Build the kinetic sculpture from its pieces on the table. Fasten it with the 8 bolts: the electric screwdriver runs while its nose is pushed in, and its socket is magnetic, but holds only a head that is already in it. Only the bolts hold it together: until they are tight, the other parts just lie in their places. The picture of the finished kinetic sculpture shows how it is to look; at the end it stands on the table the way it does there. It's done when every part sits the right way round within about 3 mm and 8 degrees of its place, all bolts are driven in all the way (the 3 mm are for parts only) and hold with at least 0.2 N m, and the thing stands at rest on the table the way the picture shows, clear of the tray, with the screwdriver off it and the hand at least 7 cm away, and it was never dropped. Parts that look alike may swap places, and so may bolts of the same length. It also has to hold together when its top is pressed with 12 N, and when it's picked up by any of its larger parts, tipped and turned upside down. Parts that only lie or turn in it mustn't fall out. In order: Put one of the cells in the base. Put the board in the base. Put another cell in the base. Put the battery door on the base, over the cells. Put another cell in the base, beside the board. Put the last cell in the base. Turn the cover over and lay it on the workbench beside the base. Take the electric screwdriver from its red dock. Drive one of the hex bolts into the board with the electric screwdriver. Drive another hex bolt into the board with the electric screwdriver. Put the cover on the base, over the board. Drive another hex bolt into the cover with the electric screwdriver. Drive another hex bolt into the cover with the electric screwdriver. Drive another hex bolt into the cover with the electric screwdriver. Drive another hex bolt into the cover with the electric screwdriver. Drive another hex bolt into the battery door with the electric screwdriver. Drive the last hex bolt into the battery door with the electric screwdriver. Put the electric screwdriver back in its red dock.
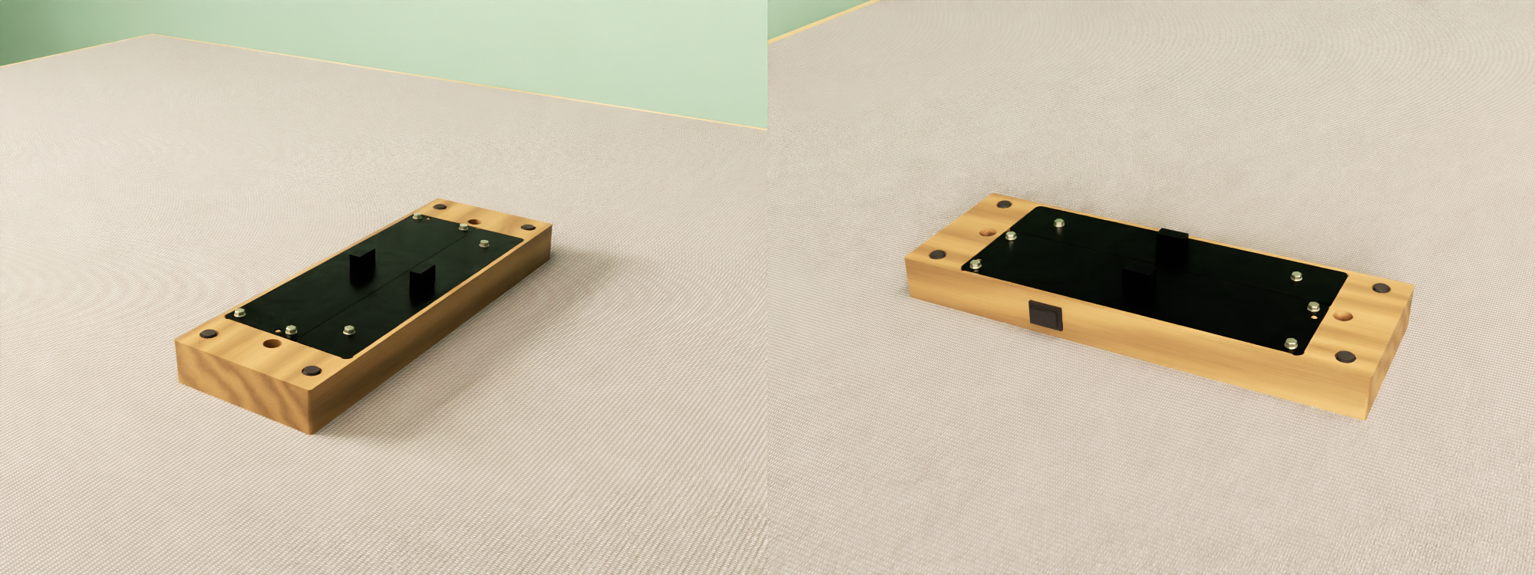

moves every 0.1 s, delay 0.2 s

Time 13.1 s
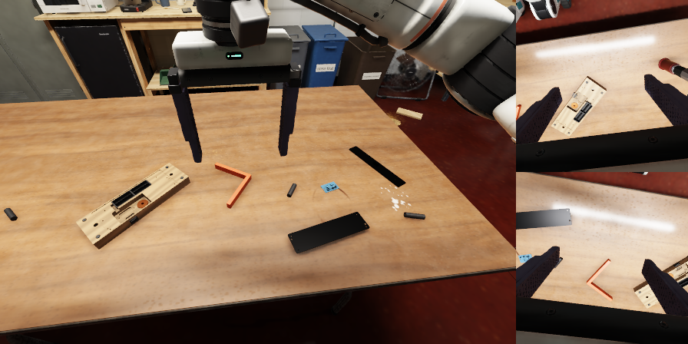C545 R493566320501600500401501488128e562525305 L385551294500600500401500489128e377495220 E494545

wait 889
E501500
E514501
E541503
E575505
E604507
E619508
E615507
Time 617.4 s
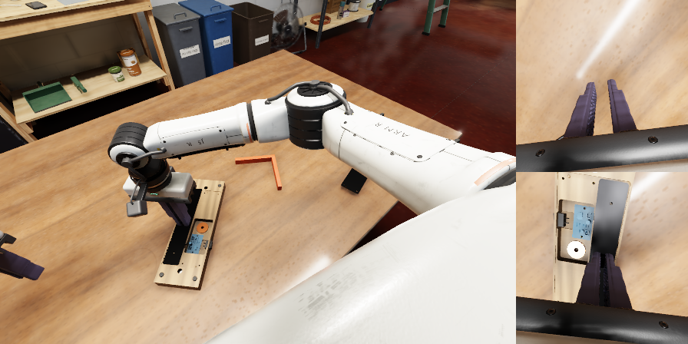C550 R452637318508600500401508510007e521556320 L387623282500600500599500489019e373545209 E472550

R499501500501500504500
R500501500501500504500
R500501500500500504500
R500501500
R500501500501500501500
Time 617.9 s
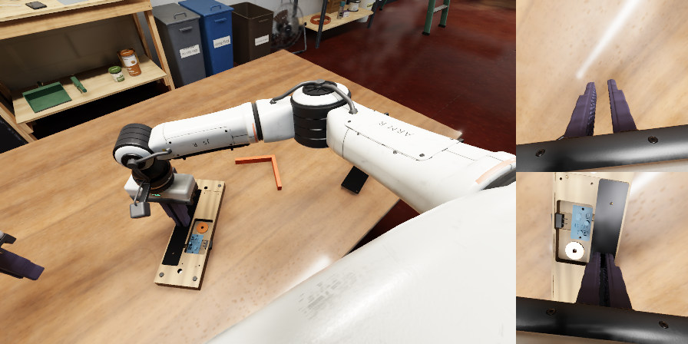C550 R452637317503600501401502510007e525557322 L387623282500600501599500489019e373545209 E472550

hold
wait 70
R499501501500500500514
R499501501500500500509
hold
hold
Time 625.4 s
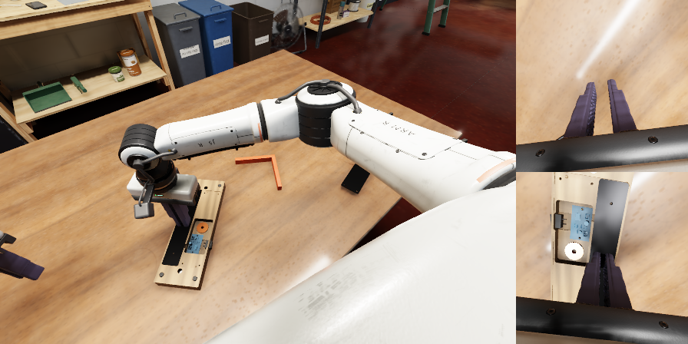C550 R452637318501600501401501510007e526557322 L387623282500600501599500489019e373545209 E472550

hold
R500501500
hold
hold
hold
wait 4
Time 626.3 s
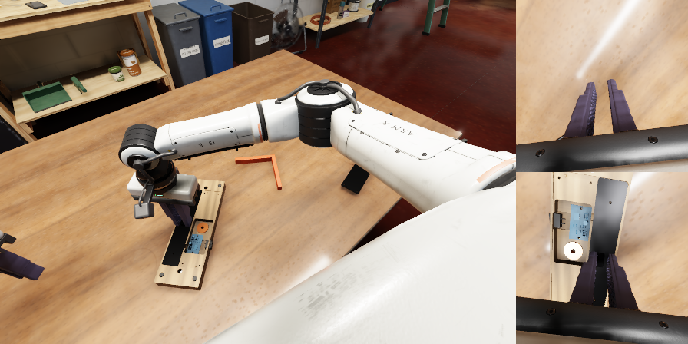C550 R452637318501600501401501510016e526557322 L387623282500600500599500489019e373545209 E472550

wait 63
R500498500
R500492500
R500483500
R503474501500501501500
R511472505500502500540
R528481513500503500540
R541491520500504500540
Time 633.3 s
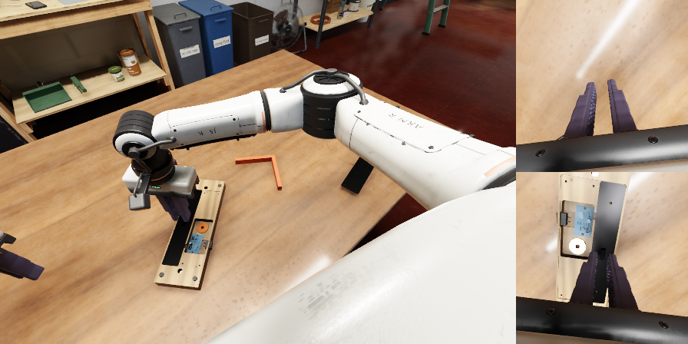C550 R454628319500600502401500512016e529552324 L387623282500600501599500489019e373545209 E472550

R546496523500505500540
R545497523499506499540
R546498521499506499528
R548498519500505500500
R548498519500505500500
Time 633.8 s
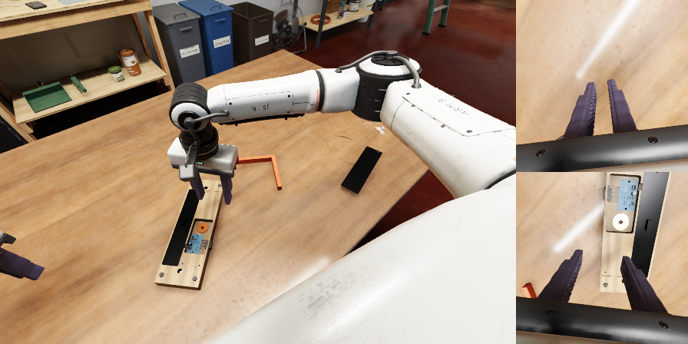C550 R478625330500600501402500521069e553550329 L387623282500600501599500489019e373545209 E472550

R547498520499505499500
R546498521499506499500
R546499520500506499500
R546499519500505499500
R545499518500505499500
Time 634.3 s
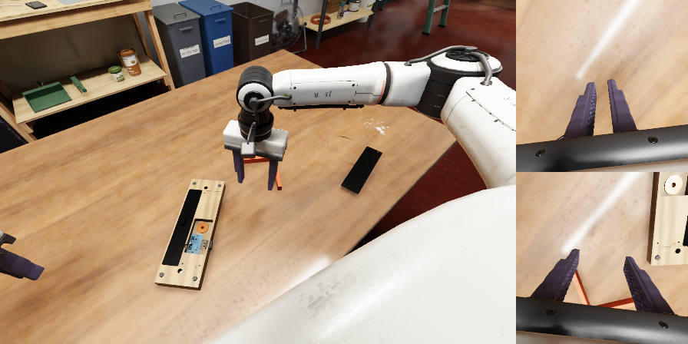C550 R504623341500600501405500531069e578548326 L387623282500600501599500489019e373545209 E472550

R544500518500505499500
R545502519500505500500
R548502519499506500500
R550501520499506499500
R550501520500505499500
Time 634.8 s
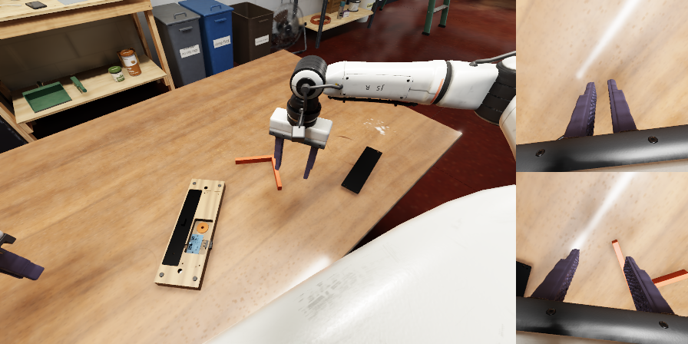C550 R529624351500600500408500540069e596546318 L387623282500600501599500489019e373545209 E472550

R550501520500505500500
R549501518500506500500
R547502517500506500500
R545502518500505499500
R544502520500505499500
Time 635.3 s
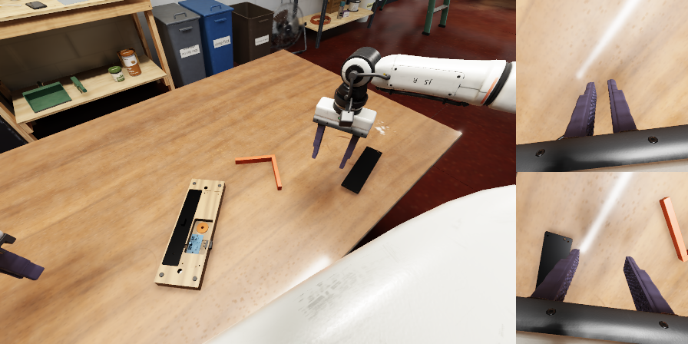C550 R555624361500600500413500550069e609544309 L387623282500600501599500489019e373545209 E472550

R545503521500505500500
R547504521501506500500
R544505519501506499500
R539508516500504499500
R529514511500503500500
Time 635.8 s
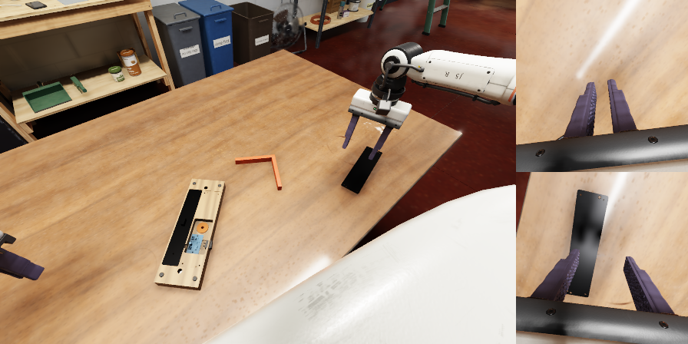C550 R580626372500600500419500558069e612543305 L387623282500600501599500489019e373545209 E472550

R519518506
R509517502501501499500e498500502
R502512501
R500506500
hold
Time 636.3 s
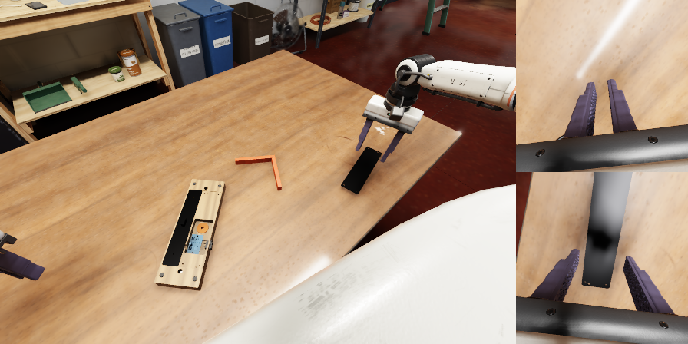C550 R589635375500600500420500561069e611545306 L387624282500600501599500489019e373545209 E472550

R500500500500500500500
hold
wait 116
R500502500
R502507500
R502513499
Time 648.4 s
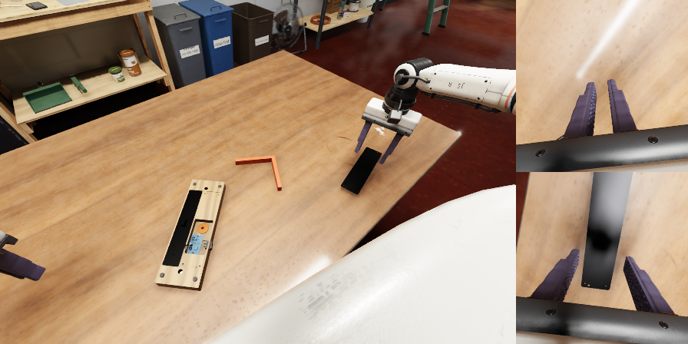C550 R589635375500600500421500561069e611545306 L387624282500600500599500489019e373545209 E472550

R501518499
R499518500
R500514500
R500508501
hold
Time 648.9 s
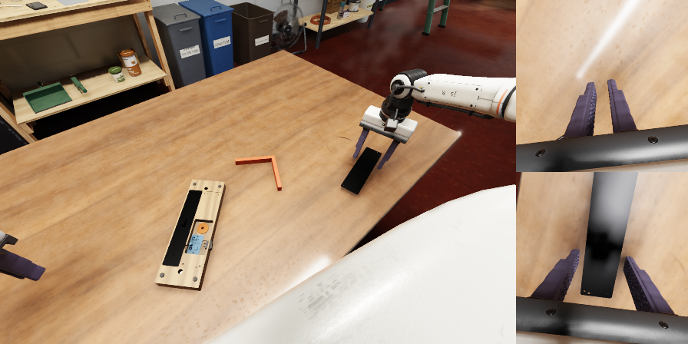C550 R590643375500600500421500561069e609548307 L387624282500600500599500489019e373545209 E472550

R500501500
R500500500500500500460
R501500500500500500460
R500500500500500500460
R500500500
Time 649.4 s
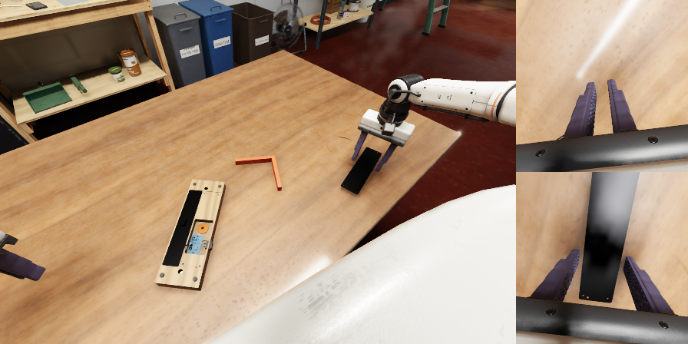C550 R590645375500600500420501561069e609548307 L387624282500600500599500489019e373545209 E472550

R500500500500500500460
R500500500500500500490
R500500500500500500490
R500500500500500500490
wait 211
R500496501 L502500501499497500531
R501488501 L506499502498491500500
R500477500 L513497505496482500500
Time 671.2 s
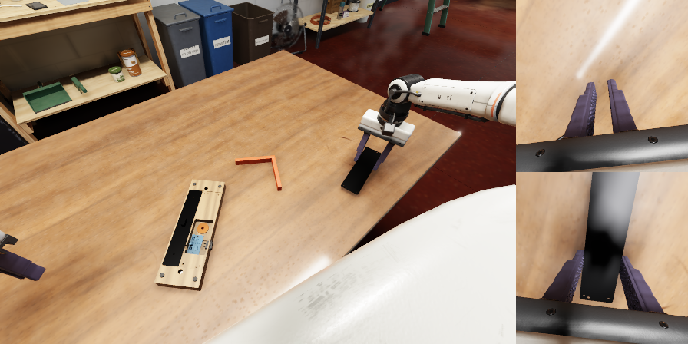C550 R590644375500600500420501561053e609548307 L387624282500600500600500491019e373545209 E472550

R498465499499501501500 L521495508494472500500
R488461495496502503500 L527494510492465499500
R471468487492503506500 L528494511492461497500
R457480481489504508500 L529494511492460496500
R450490477487505510500 L530494511493460495500
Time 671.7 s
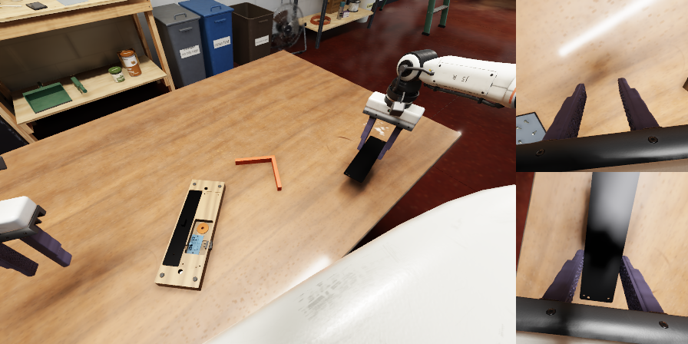C550 R584628372496600495422500563053e611544306 L398622287506599490590499543050e376546221 E472550

R448496477487505511500 L532494513493460493500
R448497477487505512500e490502510 L534494513493461490500
R448496477488506512500 L537493516493463486500e503506506
R448494478488506513500 L540491518494464482500
R448495476488505513500 L542487521495466478500
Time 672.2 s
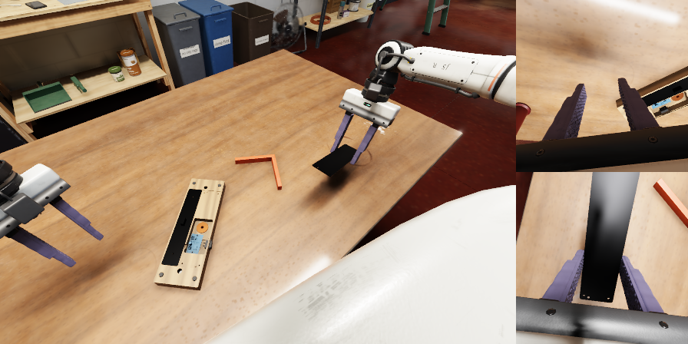C550 R556622360475593474429501570053e606543311 L417616294531594488537499593050e379547228 E472550

R449495475488505513500 L544490520497469473500
R449493475488505514500 L544488522501473470500
R450493476488505515500 L545486521504477467500
R450493477488505515500 L544484522507480464500
R450492478488505516500 L540483523510483463500
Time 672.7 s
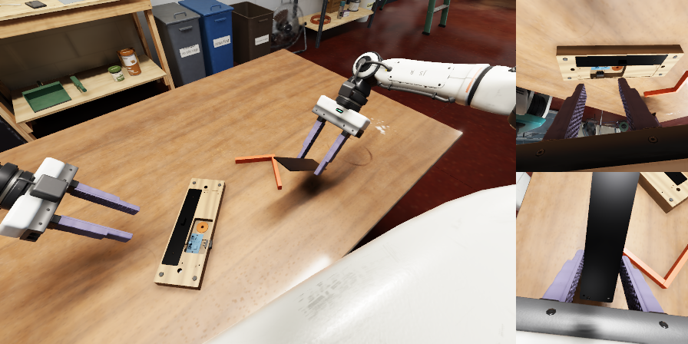C550 R528619347450576458436500576053e602548314 L441610305574566513483499599050e379558223 E472550

R450491479488505516500 L535483522512485465500
R449492479488505516500 L532484521513486469500
R449494479488505517500 L525487517512488475500
R449494479489505518500 L517491511508492483500
R449492479489505518500 L509495506505495491500
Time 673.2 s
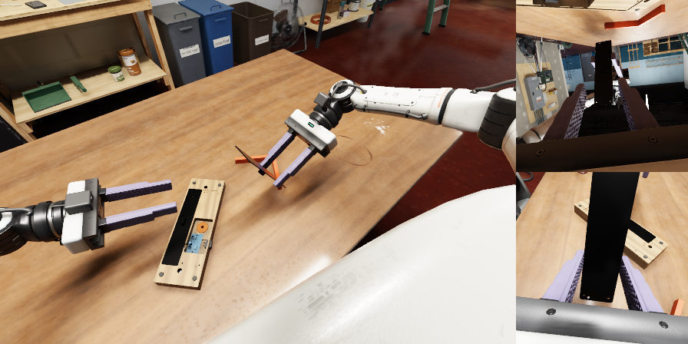C550 R500615335428547449443500582053e596557316 L459601316590509543457500590050e387581214 E472550

R449491480489505518500 L504498502
R453492482489504517500
R458492484491504516500
R465493487493504513500
R476495491495503509500e486514497
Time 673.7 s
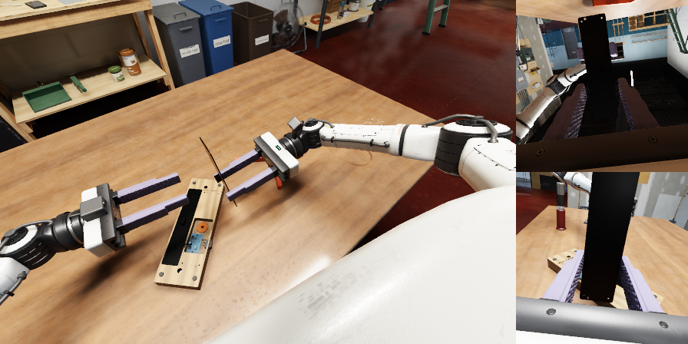C550 R474611324414511450449500586053e586573315 L461599318588500547453499588050e390585213 E472550

R487498495497501505500
R495499498
hold
hold
hold
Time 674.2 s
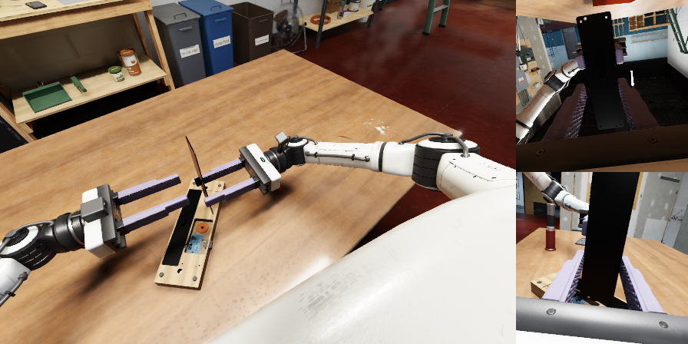C550 R467610322413500451451500587053e581577314 L461600318588500547453499588050e390586213 E472550

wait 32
L502500502500500499472
L507500505
L512501508500500499500
L514501509
L513501508500499499500
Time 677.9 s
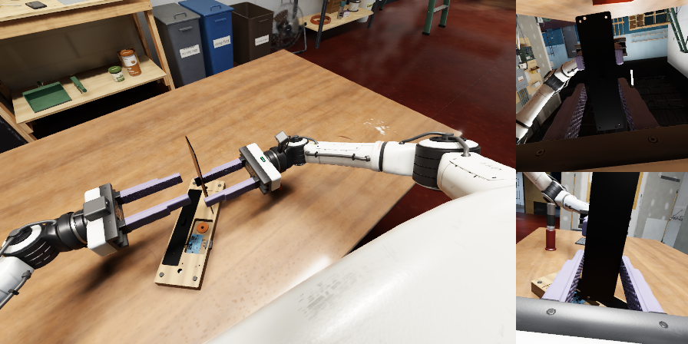C550 R467610322413501451451500587053e581577314 L463600319588500547453500588038e392587215 E472550

L511500507
L508500505500500500500
L505500503
L503500502
hold
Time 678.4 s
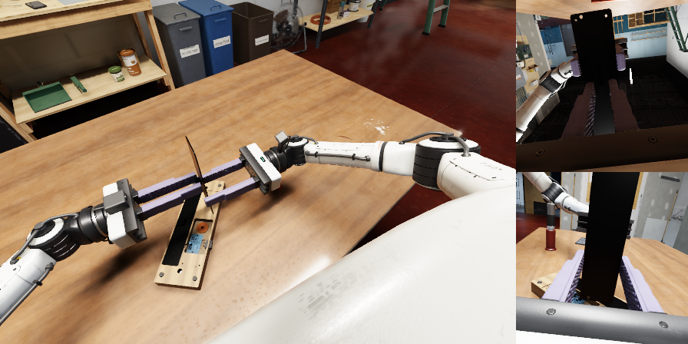C550 R467610322413500451451500587053e581577314 L469600323588499547453500588022e394588219 E472550

hold
L500500500500500500478
hold
hold
L501500500
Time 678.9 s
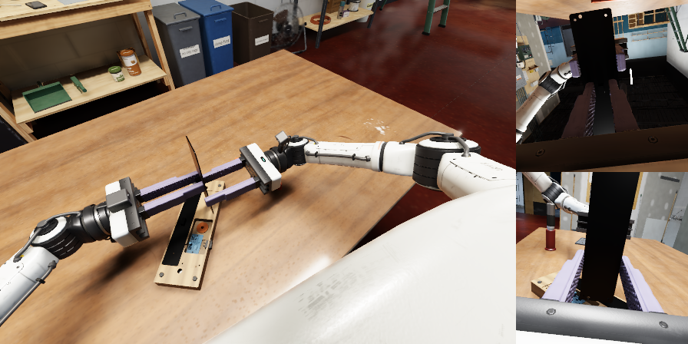C550 R467610322413500451451500587053e581577314 L470600323588499548452500588019e394588219 E472550

hold
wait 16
R500500499500500500514
R500500499500500500513
hold
hold
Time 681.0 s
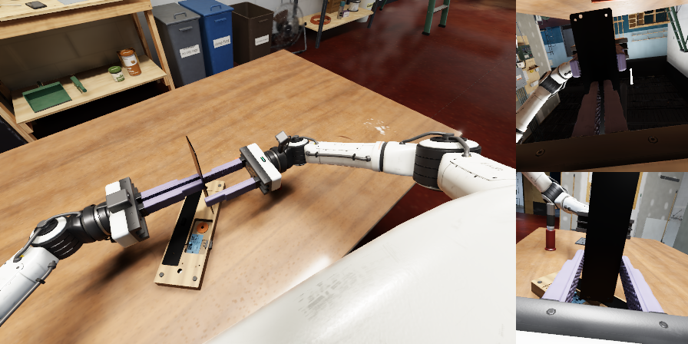C550 R467610322413500452452500587061e582577314 L470600323588499547453500588007e394588219 E472550

R502501502
R508501505
R514500508
R515500508
R512500506
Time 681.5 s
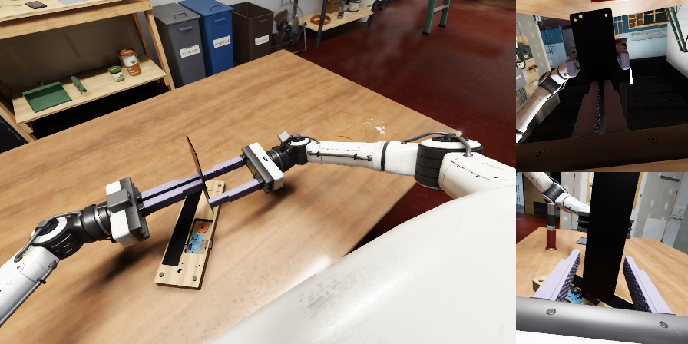C550 R470610323413501452452500587066e583577314 L470600323588499548452500588007e394588219 E472550

R507500504
hold
hold
hold
hold
hold
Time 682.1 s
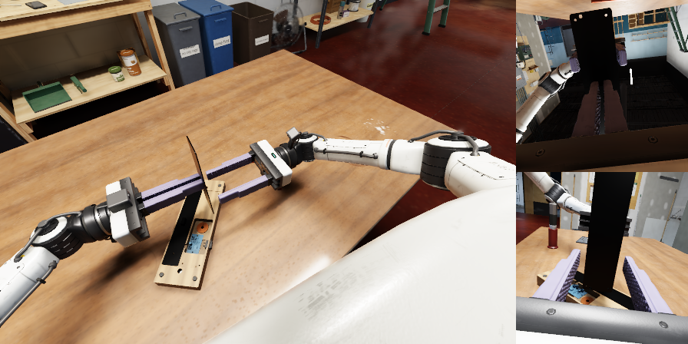C550 R473610325413500452452500587066e584576314 L470600323588499548452500588007e394588219 E472550

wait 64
R501500500 L499500500500500501500
R504502502503500495500 L498503498498503505500
R509505505507500489500 L495506496494506511500
R517509509511500480500 L490511494490510521500
R525513512515500471500 L484515491488513530500
R530514516518500467500 L478518489488515535500
